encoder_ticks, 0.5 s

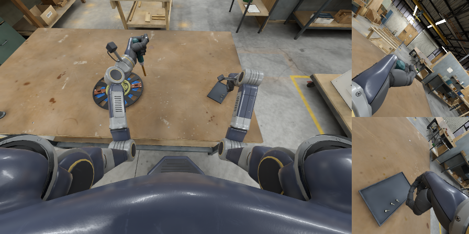R joints 12 24 1 93 0 -78 -6, 556 -308 799, 2 -6 -100, 99 -15 3, 0, tips 18 41 106, 19 53 108, 7 45 63, -10 43 56, -22 42 51. L joints 6 24 -1 94 56 -38 36, 636 111 1025, 47 -88 -4, -88 -46 -14, 0, tips 34 -65 101, 20 -41 65, 6 -39 66, -9 -34 62, -22 -32 59. Torso joints 510. Base. Head 0 64. Camera 97 0 1350, 44 0 -90, 0 -100 0
2187,2326,2061,3105,2046,1158,1983,0,18,41,106,19,53,108,7,45,63,-10,43,56,-22,42,51,2118,2320,2035,3115,2680,1613,2454,0,34,-65,101,20,-41,65,6,-39,66,-9,-34,62,-22,-32,59,510,0,0,2048,2049,2772

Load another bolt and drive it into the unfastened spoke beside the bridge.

2105,2198,1931,3287,1835,1219,1905,0,20,54,97,22,40,99,7,45,63,-10,43,56,-22,41,52,2075,2354,1992,3157,2713,1496,2504,0,34,-67,101,21,-46,56,6,-45,55,-11,-45,55,-22,-40,51,510,0,0,2048,2047,2772
